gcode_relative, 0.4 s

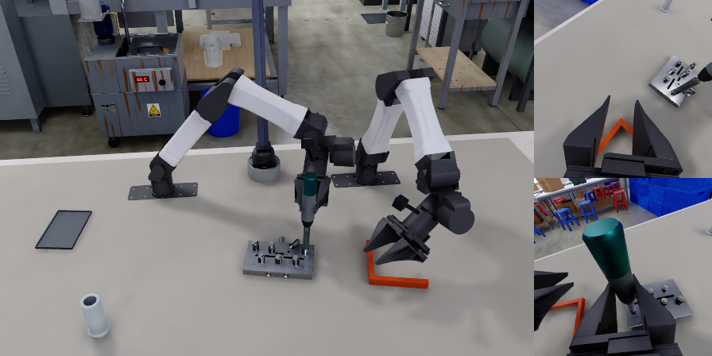R 377 73 165, 88 -25 -40, -26 -96 2, 31. L 481 201 110, 29 -71 -64, -93 -37 -2, 40. Camera 1211 -80 847, -81 6 -58, 8 100 -1

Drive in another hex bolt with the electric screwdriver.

T1 G91 G1 X-0.2 Y0.7 Z2.2 A-0.3 B-0.1 C0.0 S20.6
